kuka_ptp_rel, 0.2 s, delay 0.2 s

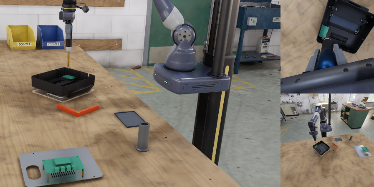R joints 23 45 58 0 77 -4, 573 -217 260, 0 0 -100, 33 94 0, 35. Torso joints 515. Base. Camera 1029 1664 664, -39 -86 -33, -92 39 8

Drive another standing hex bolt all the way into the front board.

PTP_REL {A1 0.48, A2 1.03, A3 -1.77, A4 0.01, A5 0.73, A6 -0.48}
GRIP(0.0)
